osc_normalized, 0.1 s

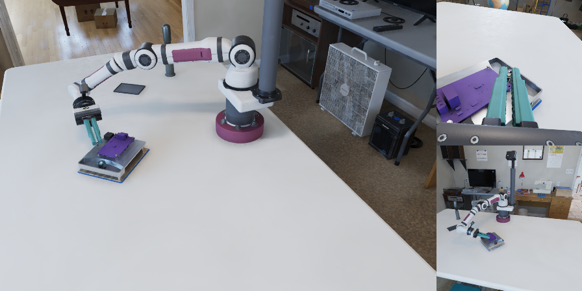R 482 -1 83, -7 97 -25, 100 8 1, 6. Camera 478 985 721, -30 -75 -59, -93 38 0

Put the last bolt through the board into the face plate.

[-0.001, -0.001, -0.005, 0.000, 0.000, 0.000, 1.00]
